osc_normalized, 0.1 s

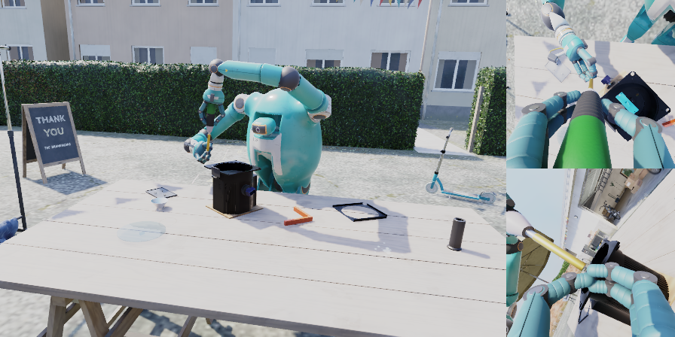R 418 -100 226, 33 94 3, 50 -15 -85, 0, tips 0 -4 128, 12 4 130, -12 4 130. L 432 -73 378, -4 -22 -97, -55 82 -16, 26, tips 0 22 144, 12 -22 146, -12 -22 146. Base. Camera 1514 1064 587, -75 -61 -26, -64 77 3

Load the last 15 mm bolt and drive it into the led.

[0.001, 0.002, 0.005, 0.000, 0.000, 0.000, 1.00, 0.000, 0.000, 0.000, 0.000, 0.000, 0.000, 0.000, 0.000, 0.000, 0.000, 0.000, 0.000, 0.000, 0.000, 0.000, 0.82, 0.000, 0.000, 0.000, 0.000, 0.000, 0.000, 0.000, 0.000, 0.000, 0.000, 0.000, 0.000]
